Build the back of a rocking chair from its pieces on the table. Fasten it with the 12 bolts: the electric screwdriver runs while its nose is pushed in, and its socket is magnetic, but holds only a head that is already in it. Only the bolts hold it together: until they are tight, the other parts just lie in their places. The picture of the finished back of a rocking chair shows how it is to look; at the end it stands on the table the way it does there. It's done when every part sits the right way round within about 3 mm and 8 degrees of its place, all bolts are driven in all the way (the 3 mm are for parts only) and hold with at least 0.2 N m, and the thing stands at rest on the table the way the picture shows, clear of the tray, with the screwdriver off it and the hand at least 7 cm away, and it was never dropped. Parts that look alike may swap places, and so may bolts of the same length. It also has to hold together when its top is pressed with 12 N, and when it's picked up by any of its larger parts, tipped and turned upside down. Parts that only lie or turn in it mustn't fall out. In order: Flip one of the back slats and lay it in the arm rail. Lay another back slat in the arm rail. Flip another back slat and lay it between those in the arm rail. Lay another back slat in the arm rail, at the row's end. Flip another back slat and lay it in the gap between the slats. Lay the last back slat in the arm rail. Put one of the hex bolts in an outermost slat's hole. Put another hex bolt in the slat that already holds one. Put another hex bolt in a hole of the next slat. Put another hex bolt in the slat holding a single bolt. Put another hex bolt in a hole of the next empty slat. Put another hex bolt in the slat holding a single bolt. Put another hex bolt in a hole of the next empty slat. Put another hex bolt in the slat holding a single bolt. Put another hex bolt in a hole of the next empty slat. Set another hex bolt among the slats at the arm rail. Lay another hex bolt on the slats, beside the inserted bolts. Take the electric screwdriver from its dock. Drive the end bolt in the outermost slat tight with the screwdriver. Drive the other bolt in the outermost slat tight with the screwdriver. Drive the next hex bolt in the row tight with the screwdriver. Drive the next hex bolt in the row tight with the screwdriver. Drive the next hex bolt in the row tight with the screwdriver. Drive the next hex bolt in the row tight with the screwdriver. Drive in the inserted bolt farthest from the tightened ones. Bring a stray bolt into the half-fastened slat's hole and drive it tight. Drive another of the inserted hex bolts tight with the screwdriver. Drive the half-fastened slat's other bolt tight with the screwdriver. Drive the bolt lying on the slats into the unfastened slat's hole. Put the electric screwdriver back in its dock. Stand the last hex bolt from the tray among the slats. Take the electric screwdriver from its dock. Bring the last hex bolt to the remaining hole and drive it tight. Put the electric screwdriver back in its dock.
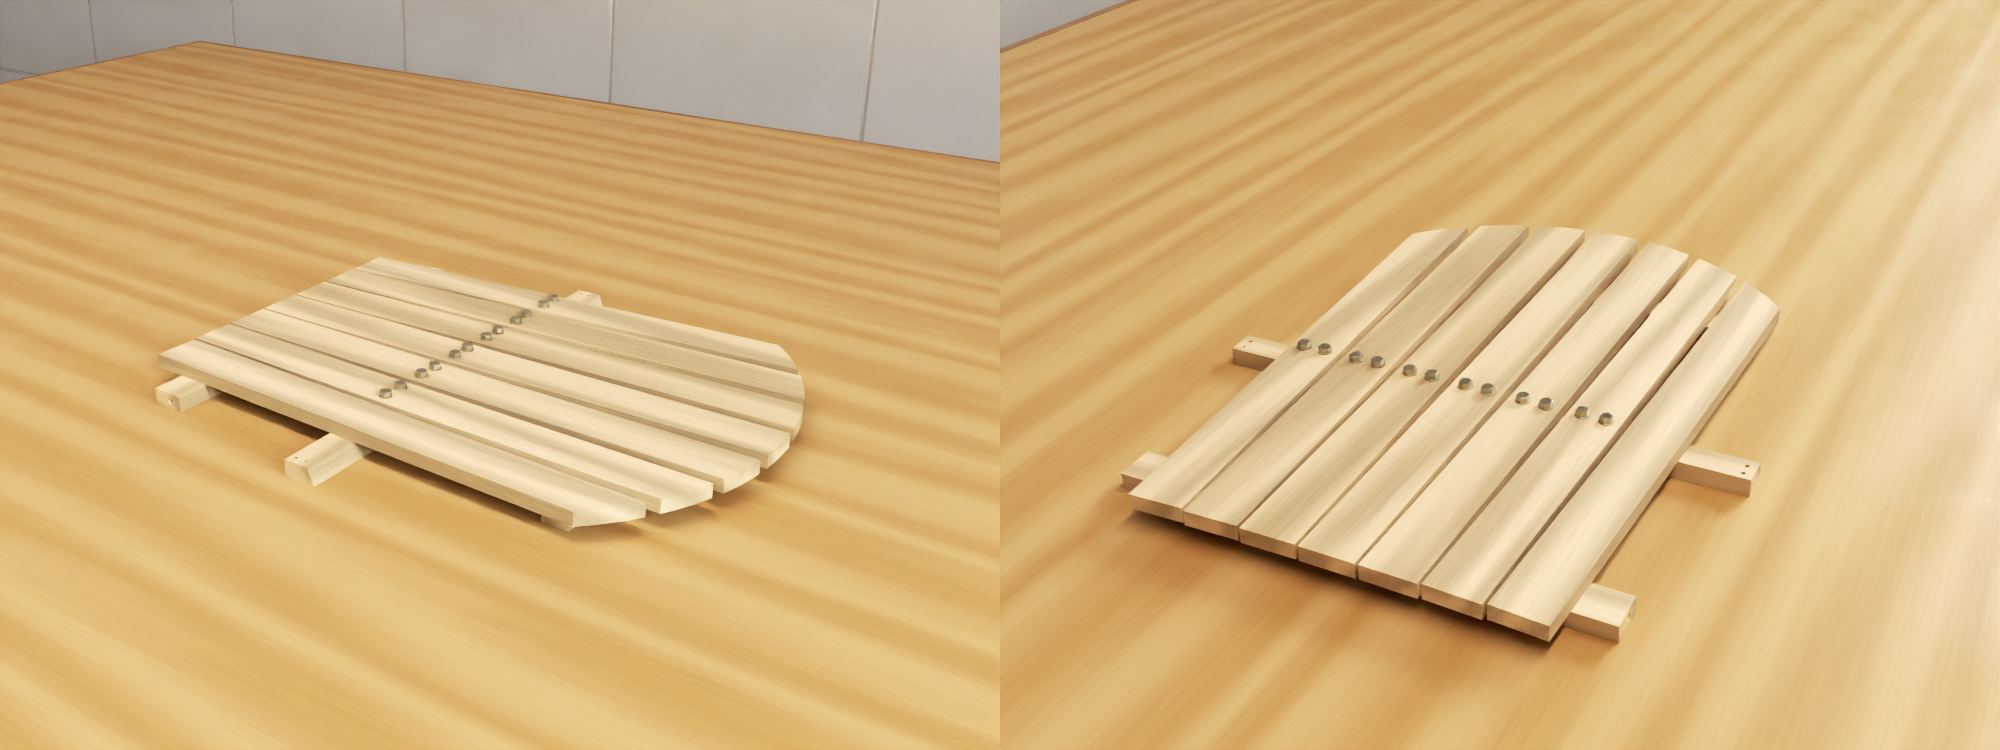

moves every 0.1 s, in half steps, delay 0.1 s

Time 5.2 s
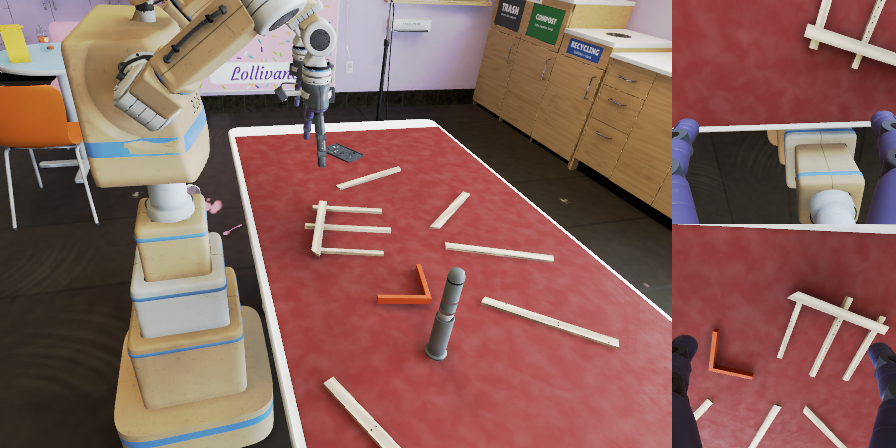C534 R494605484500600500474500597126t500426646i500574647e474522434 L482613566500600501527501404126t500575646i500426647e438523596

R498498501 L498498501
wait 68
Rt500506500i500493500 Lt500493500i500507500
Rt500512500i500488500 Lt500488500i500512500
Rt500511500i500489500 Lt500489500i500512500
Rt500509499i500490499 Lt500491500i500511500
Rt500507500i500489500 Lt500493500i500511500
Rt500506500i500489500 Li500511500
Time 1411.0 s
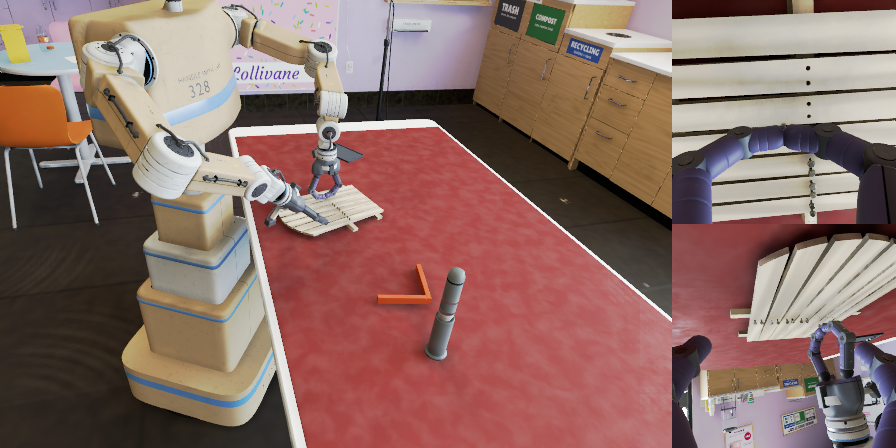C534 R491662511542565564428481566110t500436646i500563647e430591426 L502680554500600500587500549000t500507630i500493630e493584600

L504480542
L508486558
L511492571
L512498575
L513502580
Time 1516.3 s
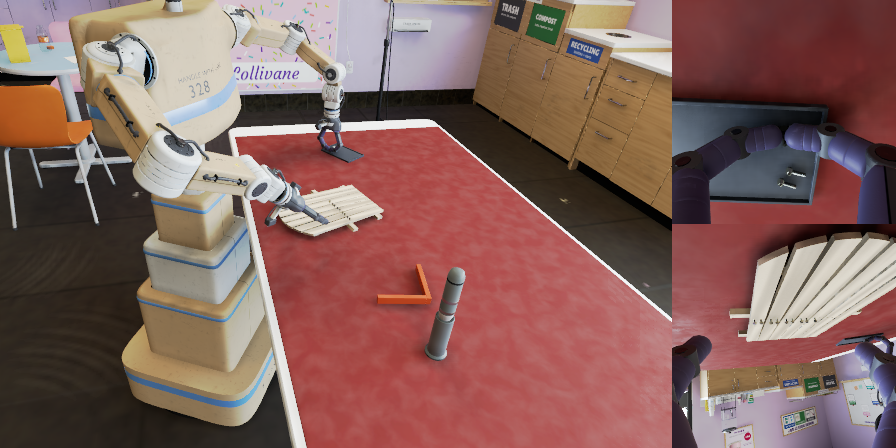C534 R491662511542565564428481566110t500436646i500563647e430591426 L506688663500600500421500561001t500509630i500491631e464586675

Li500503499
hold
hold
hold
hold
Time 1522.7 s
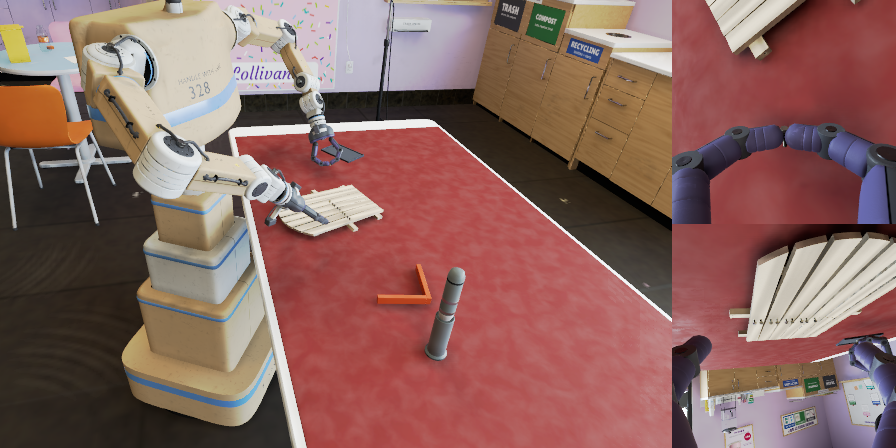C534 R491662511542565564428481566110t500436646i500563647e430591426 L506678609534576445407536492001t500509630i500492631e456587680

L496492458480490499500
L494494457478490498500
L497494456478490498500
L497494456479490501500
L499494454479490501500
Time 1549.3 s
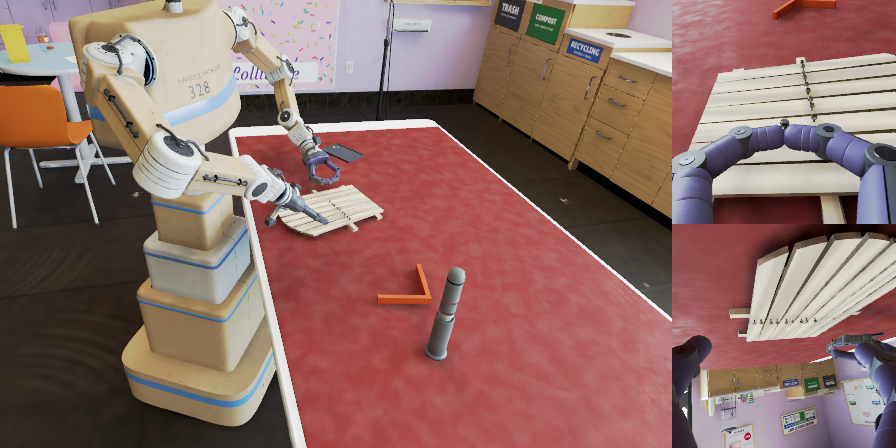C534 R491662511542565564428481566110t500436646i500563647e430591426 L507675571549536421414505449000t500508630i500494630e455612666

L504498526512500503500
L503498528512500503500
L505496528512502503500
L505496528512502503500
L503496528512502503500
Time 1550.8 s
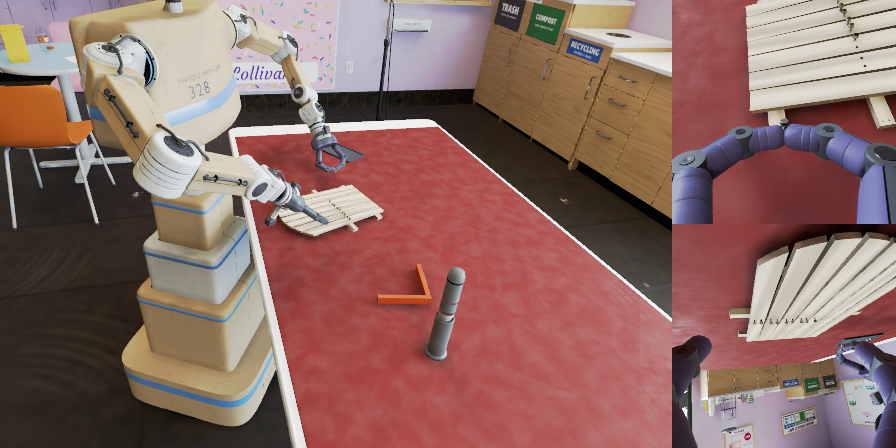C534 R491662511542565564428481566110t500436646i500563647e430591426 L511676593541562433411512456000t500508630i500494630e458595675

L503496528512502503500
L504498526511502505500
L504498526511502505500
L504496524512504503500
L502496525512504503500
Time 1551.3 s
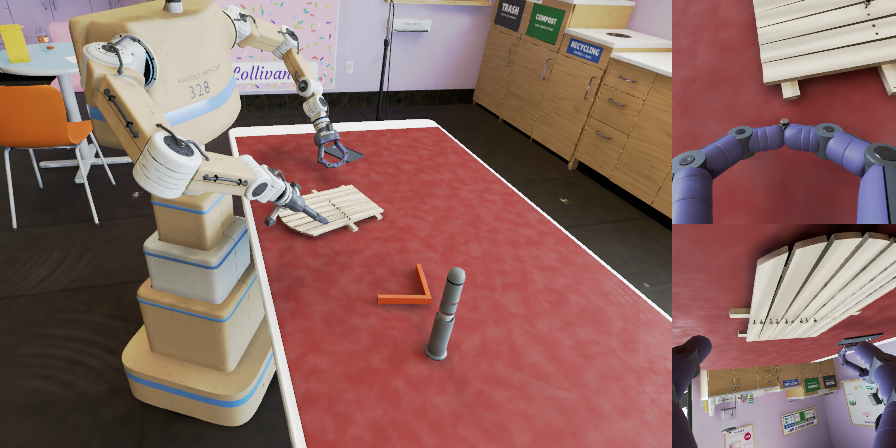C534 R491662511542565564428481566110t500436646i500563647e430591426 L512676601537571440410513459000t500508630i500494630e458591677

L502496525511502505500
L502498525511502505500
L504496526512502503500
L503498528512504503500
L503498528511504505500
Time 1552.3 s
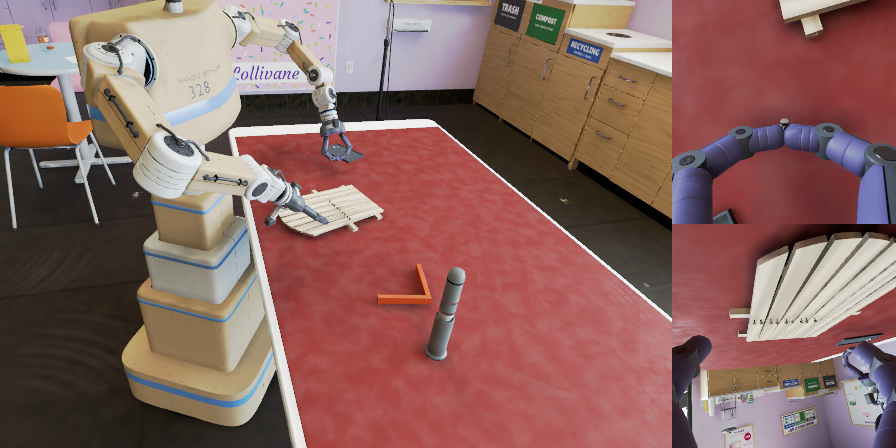C534 R491662511542565564428481566110t500436646i500563647e430591426 L515676616529584454407513467000t500508630i500494630e459586678

L504498526511502505500
L502496525512504503500
L501496527512504503500
L503498528511502505500
L504498526511502505500
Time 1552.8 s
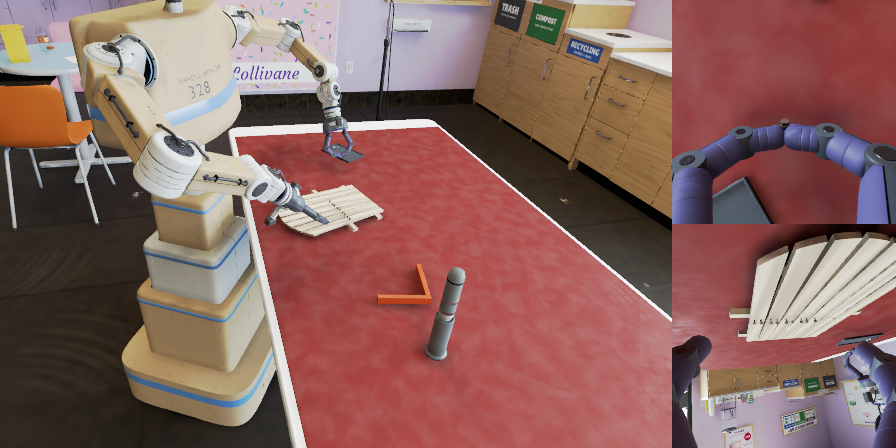C534 R491662511542565564428481566110t500436646i500563647e430591426 L516676623525589461405513470000t500508630i500494630e460584678

L502498525511504505500
L502498525511504505500
L502498525511504505500
L502498525511504505500
L502498525511502505500
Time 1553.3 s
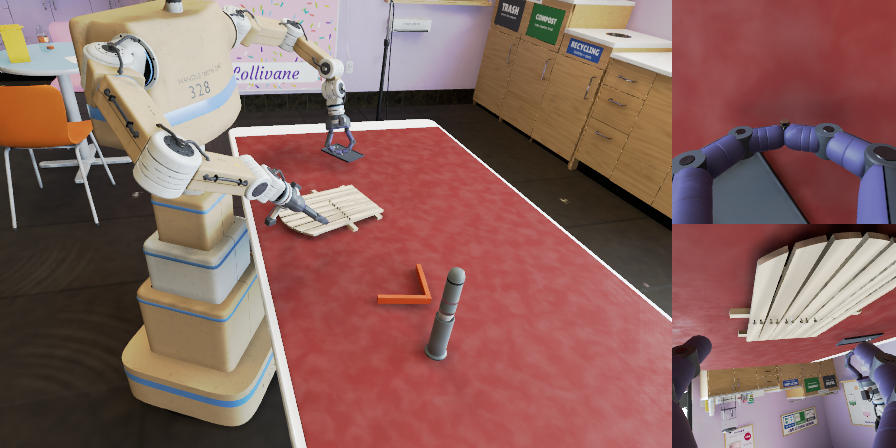C534 R491662511542565564428481566110t500436646i500563647e430591426 L517677632519593469404511475000t500508630i500494630e462584676

L502498525511502505500
L504498526511504505500
L504498526511504505500
L504498526511504505500e520496486
L502498525511504505500
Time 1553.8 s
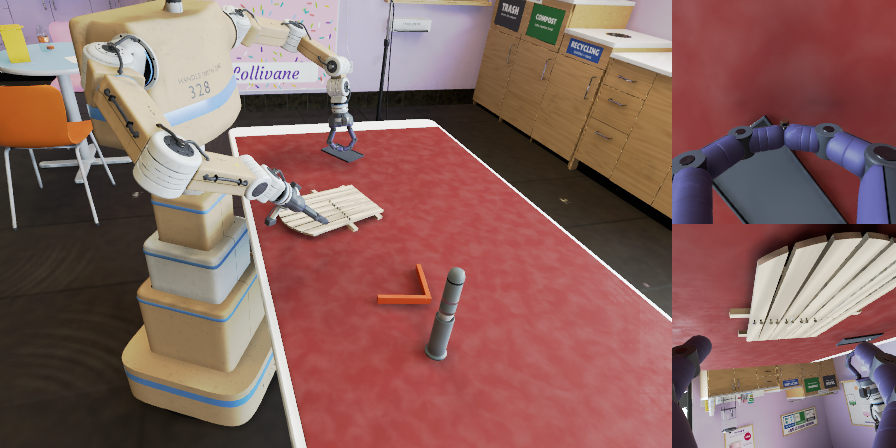C534 R491662511542565564428481566110t500436646i500563647e430591426 L518677638514596477403509478000t500508630i500494630e465584674

L501498527511504505500
L502498525511502505500
L504496526511502507500
L501496527511504507500
L502498525511504505500
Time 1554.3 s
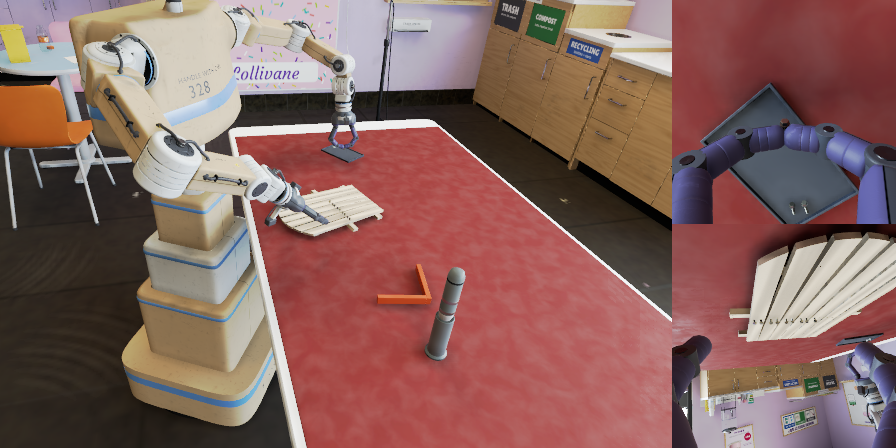C534 R491662511542565564428481566110t500436646i500563647e430591426 L519678647508599487402506482000t500508630i500494630e469584672

L504498526511504505500
L504498524511504505500
L502498523511504505500
L502500523509502504500
L499504518507502504500
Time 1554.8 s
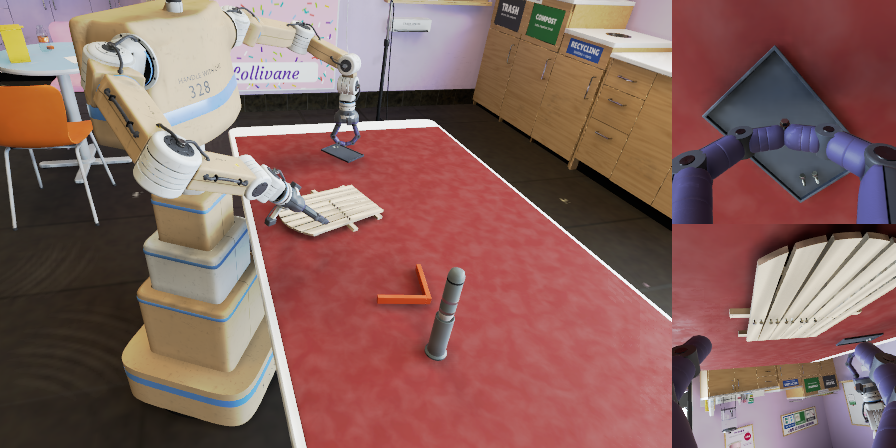C534 R491662511542565564428481566110t500436646i500563647e430591426 L521678654503600496401502487000t500508630i500494630e473584668

L499510512505502503500
L499518506
L498522501502500500500
L498524500
L498522500
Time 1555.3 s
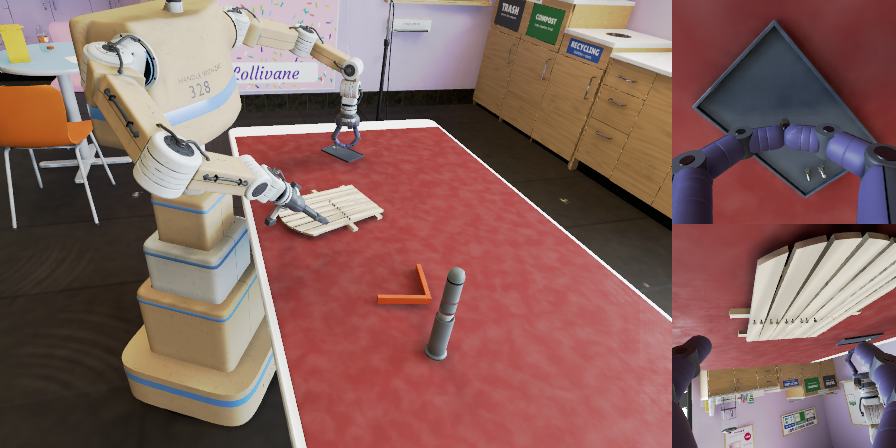C534 R491662511542565564428481566110t500436646i500563647e430591426 L521682657500600499401500488000t500508630i500494630e475586665

L498520500
L497514497
L497508497
L497502497
Li500506497
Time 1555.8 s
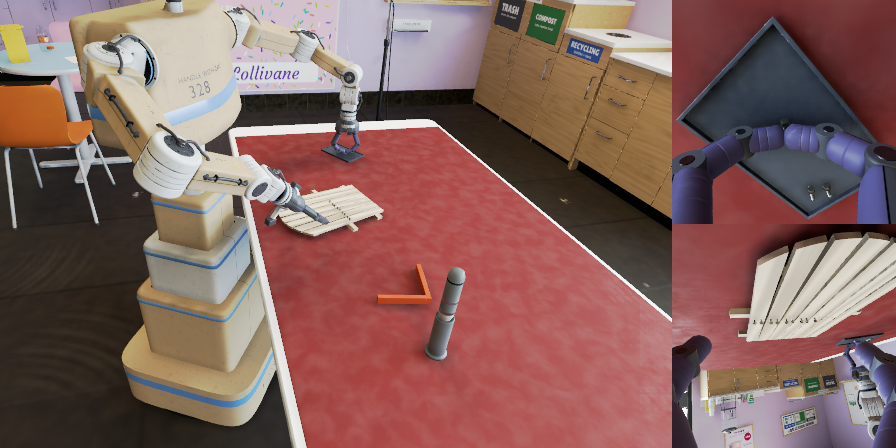C534 R491662511542565564428481566110t500436646i500563647e430591426 L521688657500600500401500488000t500508630i500494630e476589663

hold
hold
hold
hold
hold
Lt500497499i500504498
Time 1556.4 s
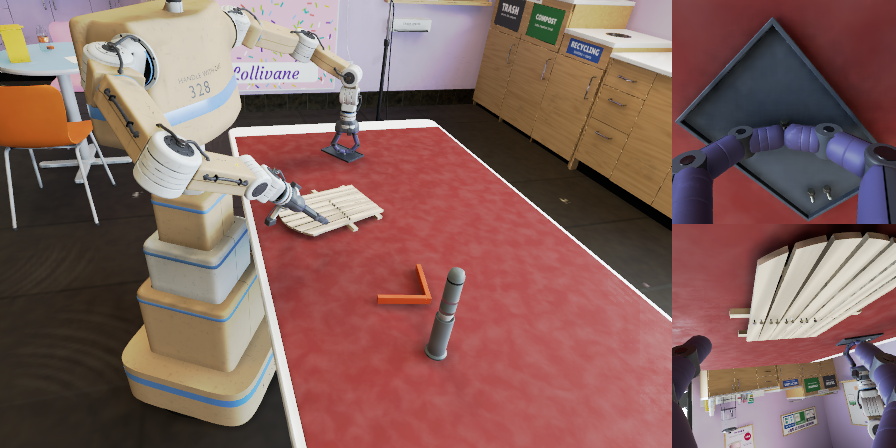C534 R491662511542565564428481566110t500436646i500563647e430591426 L521688657500600500401500488000t500508630i500494630e476589663

Lt500499500i500501500
Lt500502500i500498500
Lt500504500i500496500
Lt500506500i500493500
hold
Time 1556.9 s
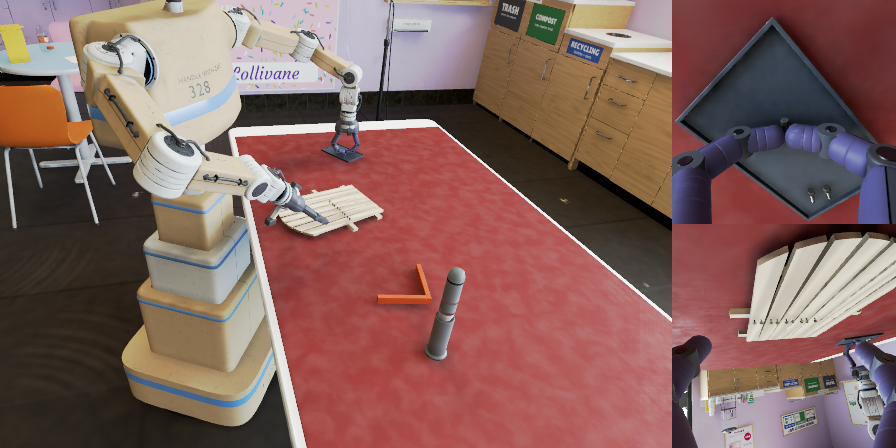C534 R491662511542565564428481566110t500436646i500563647e430591426 L521688657500600500401500488002t500510630i500492631e476589663

hold
hold
hold
hold
L498486500
L498460500
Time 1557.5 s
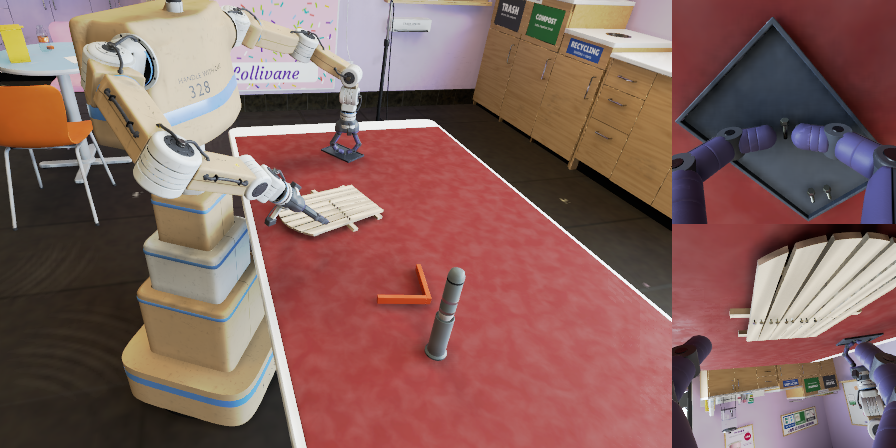C534 R491662511542565564428481566110t500436646i500563647e430591426 L521688657500600500401500488010t500513630i500487631e476589663

L496446499
L496464499
hold
L499496498
hold
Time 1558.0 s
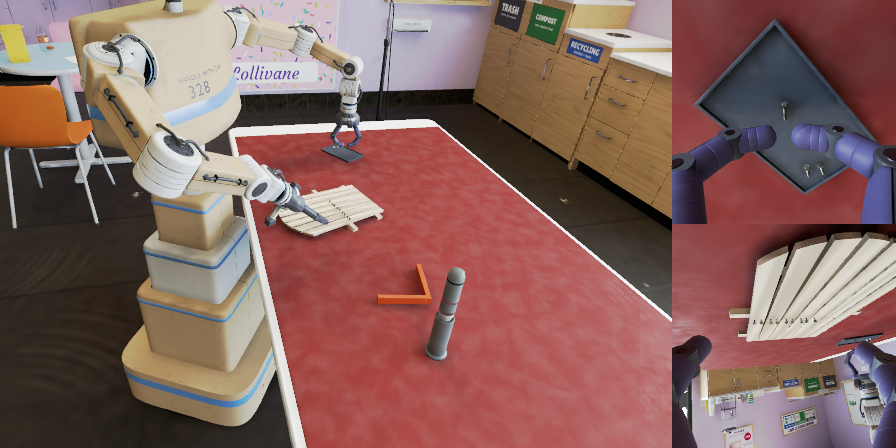C534 R491662511542565564428481566110t500436646i500563647e430591426 L521681657500600500401500488010t500513630i500487631e475586666

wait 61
Lt500499500i500501500
L497496495
L496498491
L497498489502502499500t500499500i500501500
hold
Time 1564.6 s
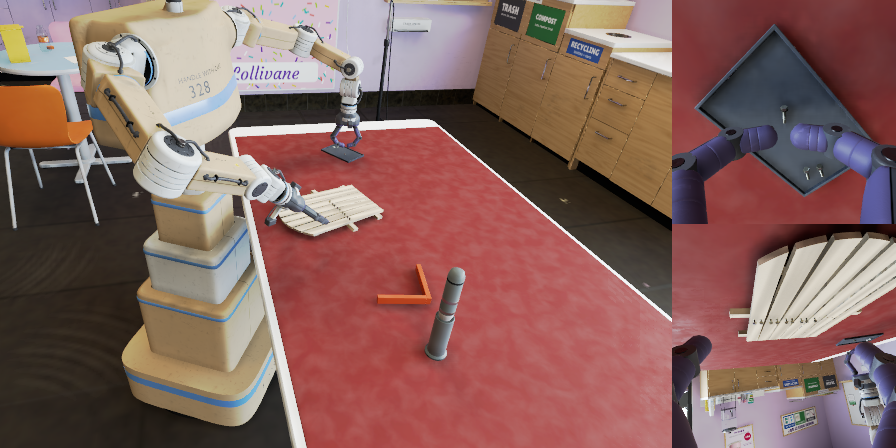C534 R491662511542565564428481566110t500436646i500563647e430591426 L521681656500600500401500488008t500513630i500488631e475586665

hold
hold
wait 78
L496502499
L496516499
L499526498
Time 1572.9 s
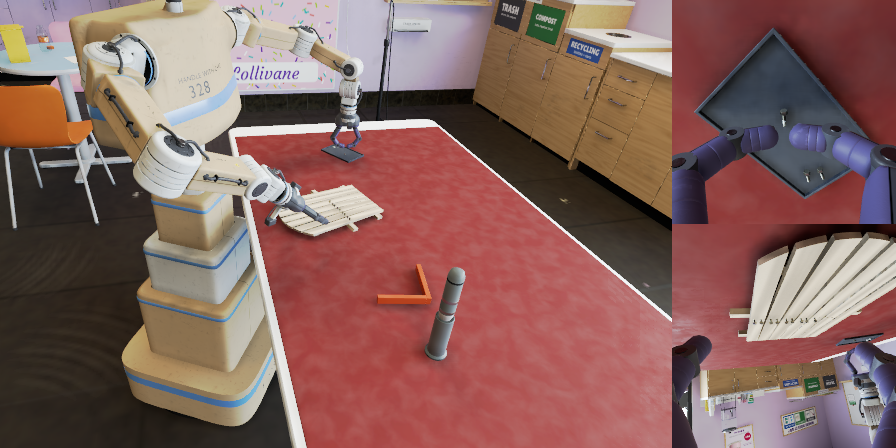C534 R491662511542565564428481566110t500436646i500563647e430591426 L521682656501600501401501489007t500512630i500488631e475586665

L499524498
L496518499
L496514499
L496510499
hold
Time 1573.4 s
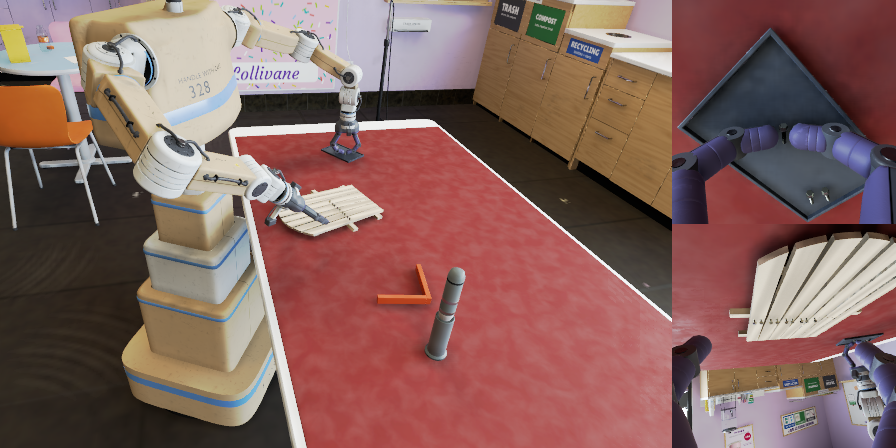C534 R491662511542565564428481566110t500436646i500563647e430591426 L521688656500600501401500489007t500512630i500488631e476589663

hold
hold
hold
hold
hold
hold
hold
hold
hold
hold
hold
hold
hold
L497496497
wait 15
Lt500496500i500505500
hold
Lt500496500i500505500
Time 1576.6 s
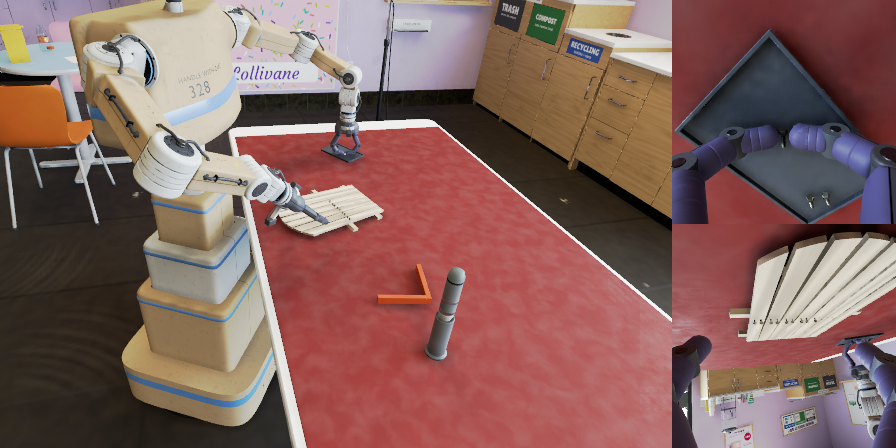C534 R491662511542565564428481566110t500436646i500563647e430591426 L521688655501600501401501489006t500511630i500489631e476590663

Lt500501500i500501499
Lt500499499i500503498
hold
Lt500498499
Li500503499
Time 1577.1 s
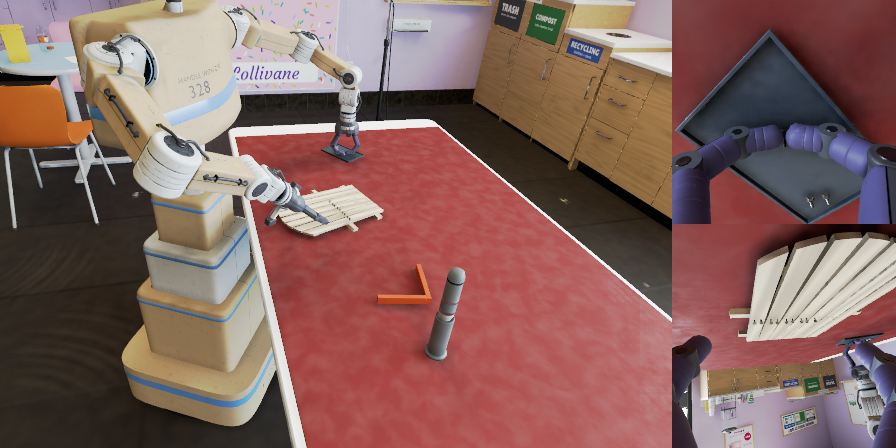C534 R491662511542565564428481566110t500436646i500563647e430591426 L521688655501600501401501489001t500510630i500492631e476590663

hold
hold
hold
Li500503498
L498490500t500497498i500505497
L498472500t500496497i500507496
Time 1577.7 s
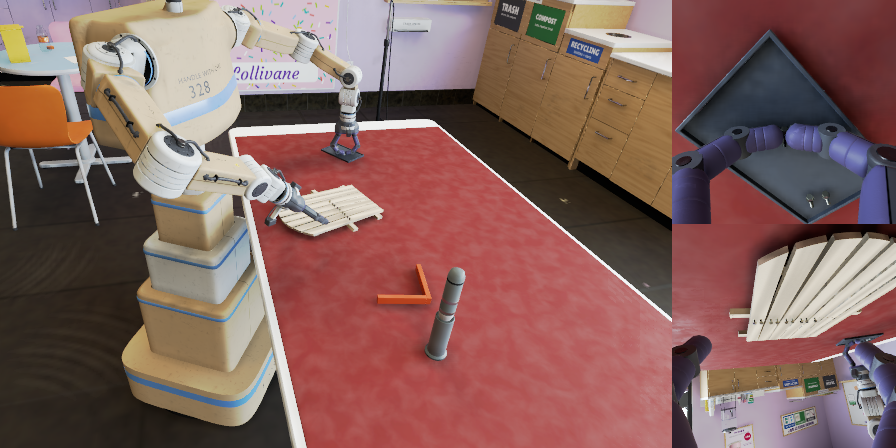C534 R491662511542565564428481566110t500436646i500563647e430591426 L521688655500600501401501489001t500510630i500492631e476590663

L498464500
L498476500
L498488500t500496498
hold
hold
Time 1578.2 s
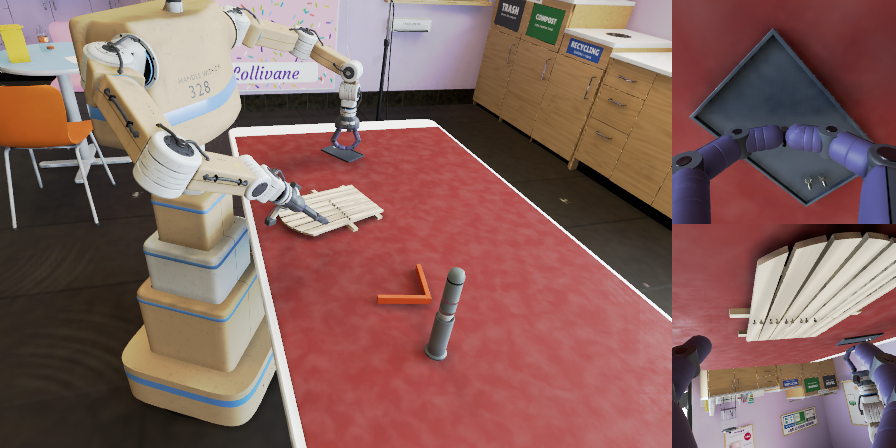C534 R491662511542565564428481566110t500436646i500563647e430591426 L521683656501600501401501489001t500509630i500492631e475587665

hold
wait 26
L497496495498500500500
L496494491496498499500
L494494484495498497500
L492494475493498494500
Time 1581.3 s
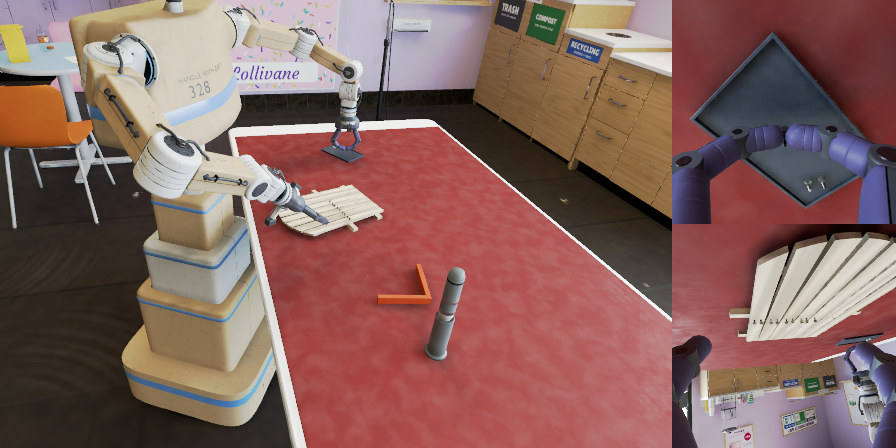C534 R491662511542565564428481566110t500436646i500563647e430591426 L521683655501600500401501488001t500509630i500492631e475587665

L491492469489496493500
L492492465487494493500
L493492463485494492500e488494514
L491492463485496492500
L491492463485496492500
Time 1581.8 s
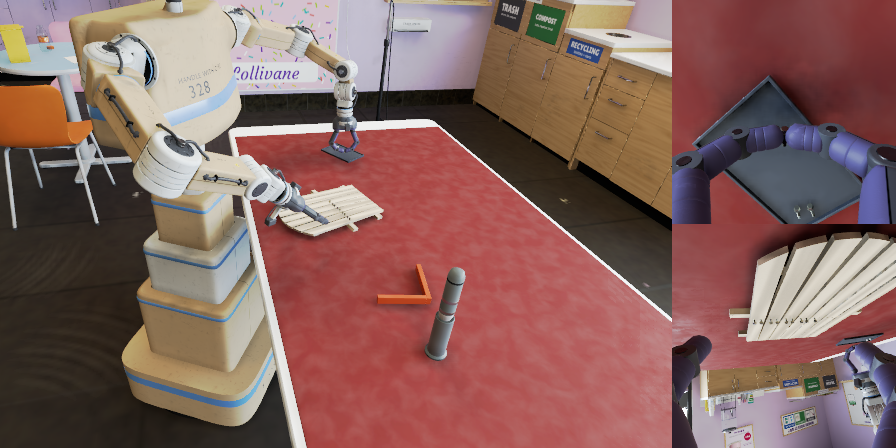C534 R491662511542565564428481566110t500436646i500563647e430591426 L520683648506599491401505484001t500509630i500492631e471587669

L490492465485496492500
L490492465485496492500
L491494463485494494500
L491494463485494494500
L490492465487496493500
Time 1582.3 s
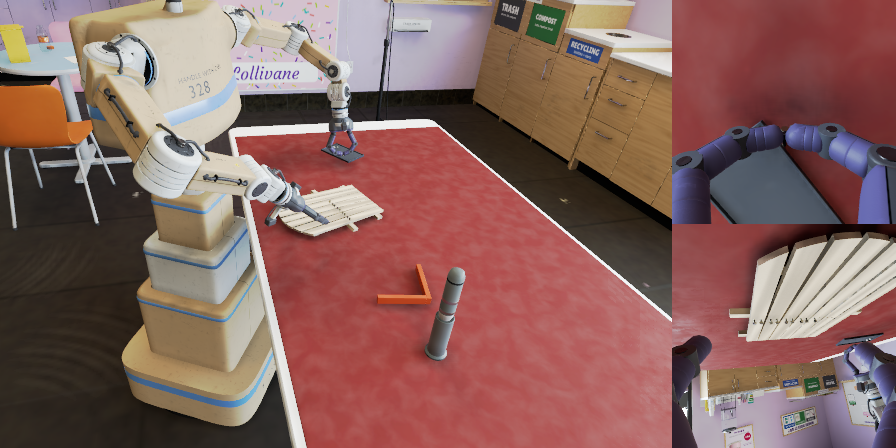C534 R491662511542565564428481566110t500436646i500563647e430591426 L518681637514597478403509479001t500509630i500492631e466586673

L490492465487496493500
L491492463485496492500
L491492463485496494500
L491494463485496494500
L493494463485496492500
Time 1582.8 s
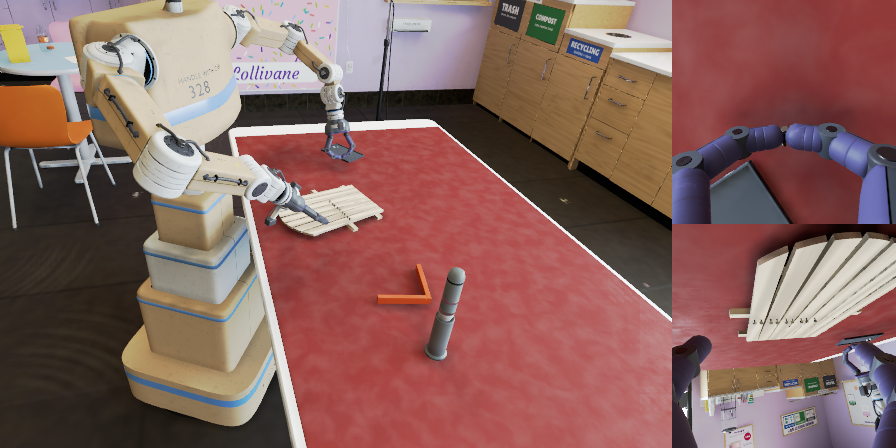C534 R491662511542565564428481566110t500436646i500563647e430591426 L516680627521592467404512473001t500509630i500492631e463586675

L491494463485496492500
L491494463485496494500
L491492461485496494500
L489492460485496494500
L490494465485496492500
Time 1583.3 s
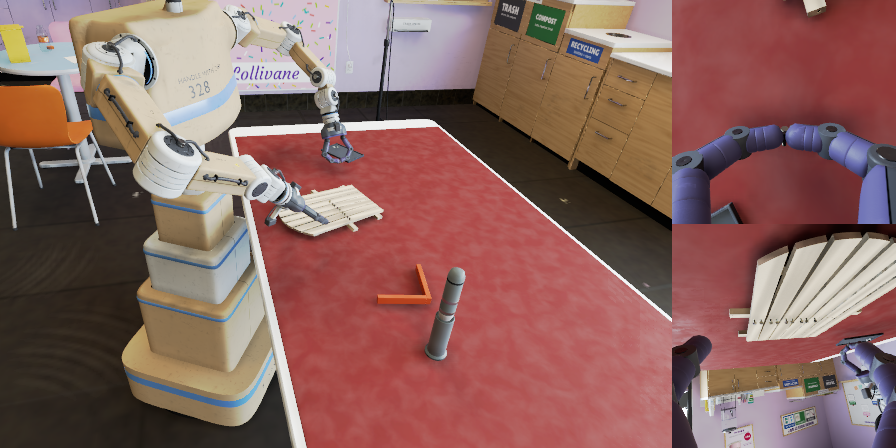C534 R491662511542565564428481566110t500436646i500563647e430591426 L515679617527586456406513468001t500509630i500492631e460588676

L490494465485496492500
L490492465485496494500
L492492465485496494500
L492492465485496494500
L490492465485496494500
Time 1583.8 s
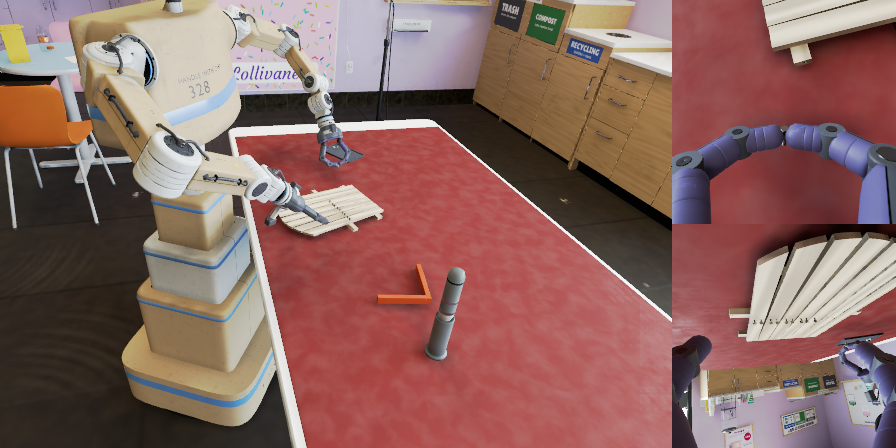C534 R491662511542565564428481566110t500436646i500563647e430591426 L513678607534578447408514463001t500509630i500492631e459590677

L491492463485496494500
L491494463485496494500e504512493
L491496463485498494500
L493494463485498494500
L492496465484496496500t500495497
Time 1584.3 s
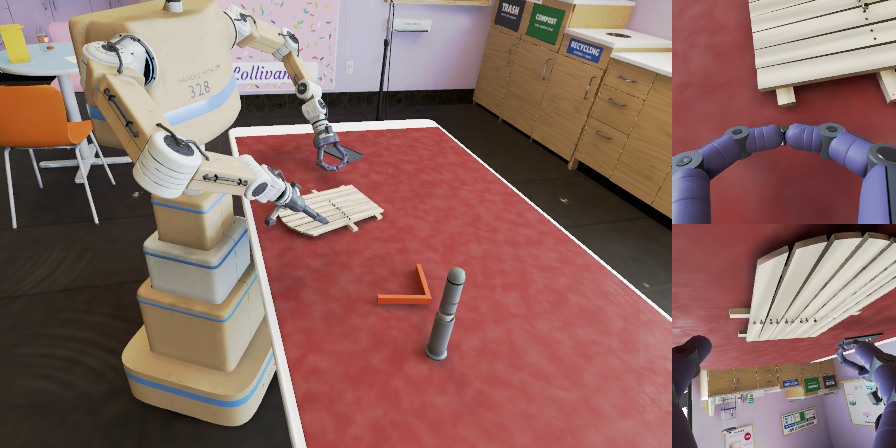C534 R491662511542565564428481566110t500436646i500563647e430591426 L512677597539568438410513458001t500509630i500492631e458593676

L491494463484496496500
L490496465485498494500
L491494463485498494500
L490494465485496494500
L491494463485496494500
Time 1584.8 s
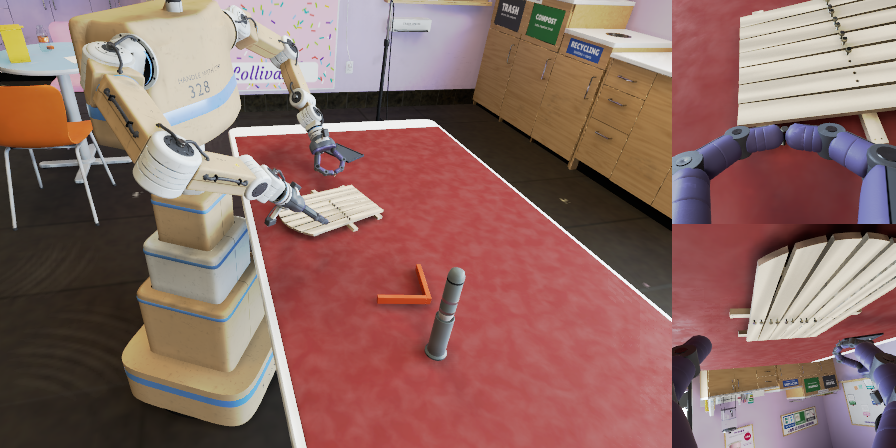C534 R491662511542565564428481566110t500436646i500563647e430591426 L510676588543559431412511454001t500509630i500492631e458599673

L493494463485498494500
L492494465484498496500
L490494465484498496500
L489496462484498496500
L491496461485498494500
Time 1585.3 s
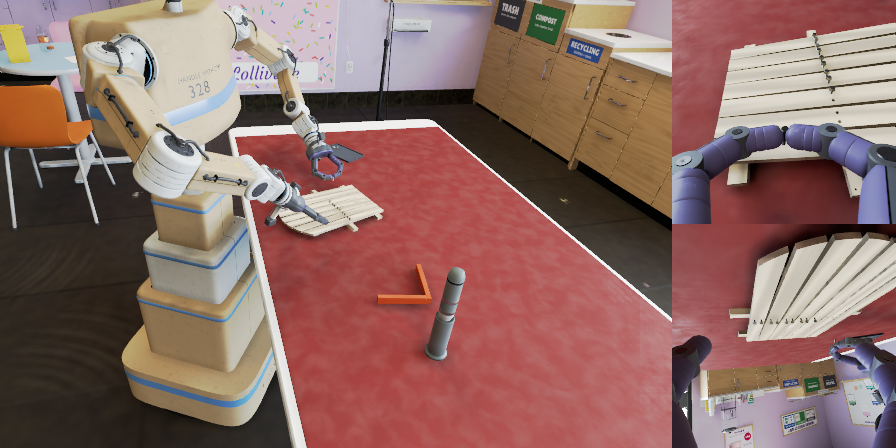C534 R491662511542565564428481566110t500436646i500563647e430591426 L509675579547547425413507451001t500509630i500492631e456607669

L491496461485498494500
L491494461484498496500
L491492463484498496500
L493494463484498496500
L492496465484498496500
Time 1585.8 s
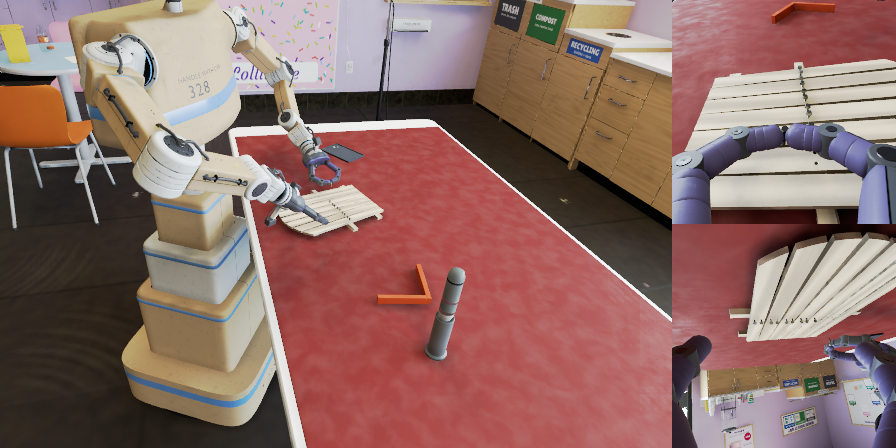C534 R491662511542565564428481566110t500436646i500563647e430591426 L507674567550533420414503448001t500509630i500492631e455615663

L494496467486498497500e501526471
L494500474489498495500i500506497
L495508480491498496500
L495516486494500499500
L498522493
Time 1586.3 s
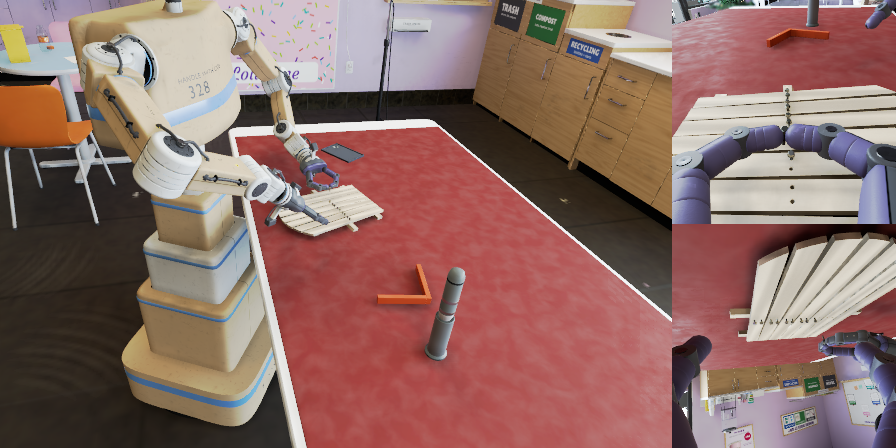C534 R491662511542565564428481566110t500436646i500563647e430591426 L506674560552522417415500447001t500509630i500492631e453622656

L498522500
L498520501
L500516502
L500510500
hold
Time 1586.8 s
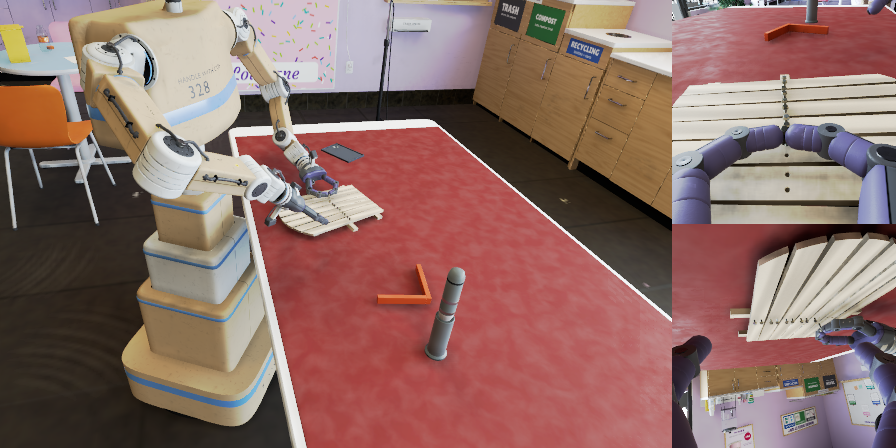C534 R491662511542565564428481566110t500436646i500563647e430591426 L506680559552521417415499447001t500509630i500492631e452625653

hold
hold
hold
hold
L498498500
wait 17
Li500507496
hold
hold
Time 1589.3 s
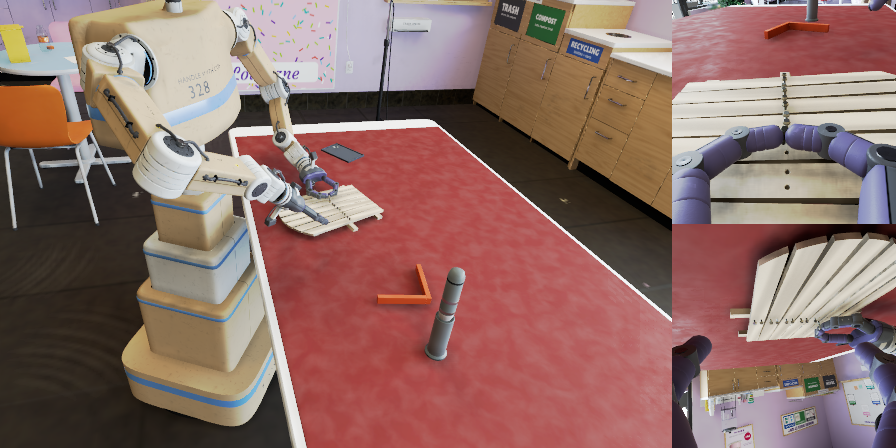C534 R491662511542565564428481566110t500436646i500563647e430591426 L506681558552521417415499447001t500509630i500492631e452626652

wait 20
L498498501
L493502502
L491504504
L493502502
hold
hold
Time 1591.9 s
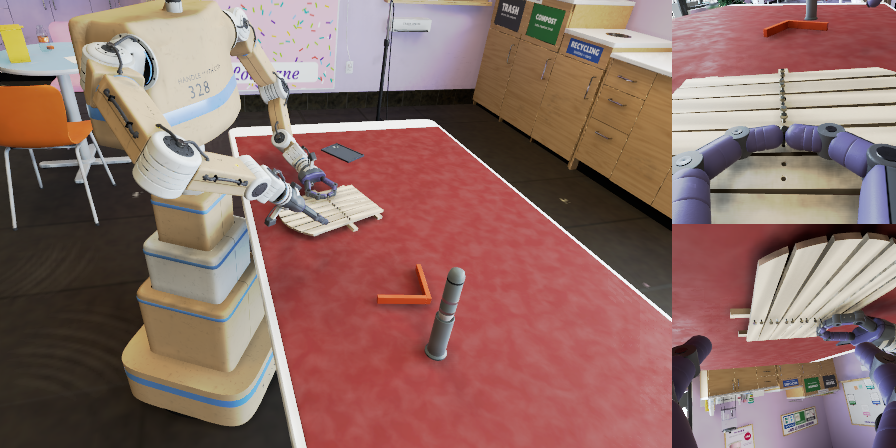C534 R491662511542565564428481566110t500436646i500563647e430591426 L505682559552521417415500447001t500509630i500492631e451626652

hold
hold
hold
hold
hold
hold
hold
hold
hold
hold
hold
L498498500
hold
L498500500
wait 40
L500500500
hold
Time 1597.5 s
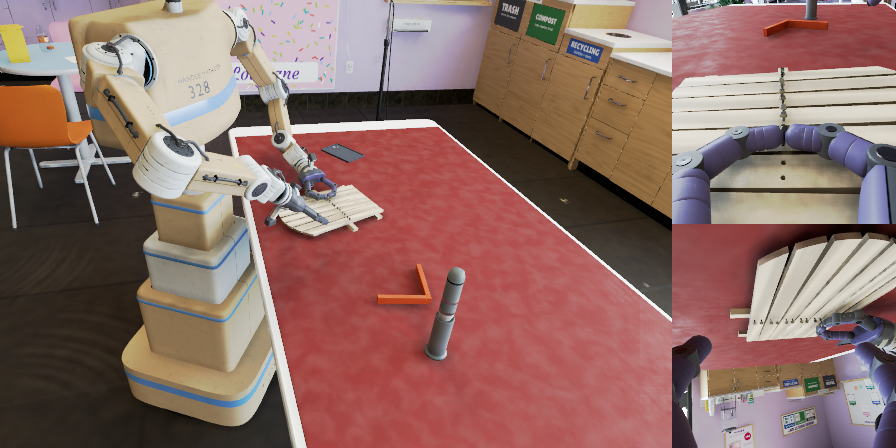C534 R491662511542565564428481566110t500436646i500563647e430591426 L505682559552521417415499447001t500509630i500492631e451626652

L498500500
Li500506497
Lt500498499
Lt500498499i500505498
hold
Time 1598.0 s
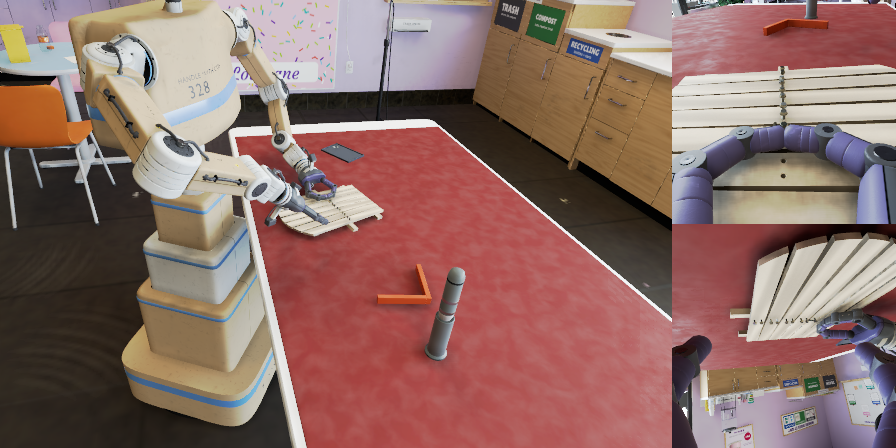C534 R491662511542565564428481566110t500436646i500563647e430591426 L505683559552521417415500447000t500507629i500495629e451627651

Lt500497499
hold
Lt500499499i500502498
Lt500503500i500497500
Lt500505501i500493501
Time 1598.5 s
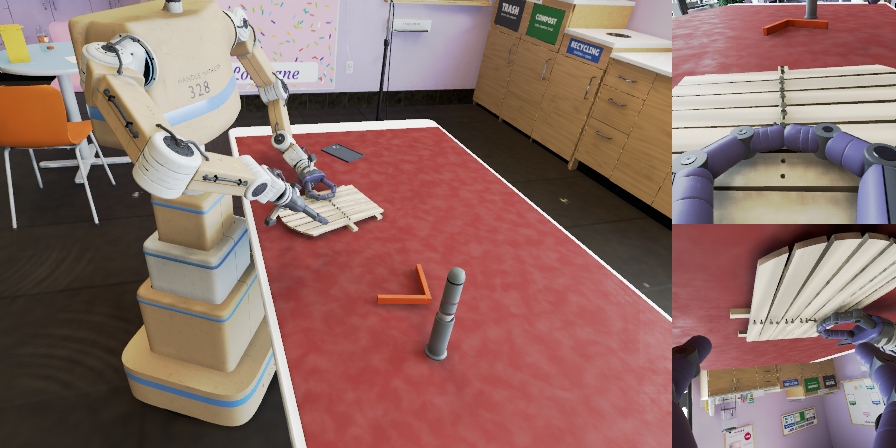C534 R491662511542565564428481566110t500436646i500563647e430591426 L505683559552521417415499447000t500507629i500495630e451627651

Lt500505501
hold
hold
hold
Lt500502500i500498500
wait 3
Lt500503500i500497500
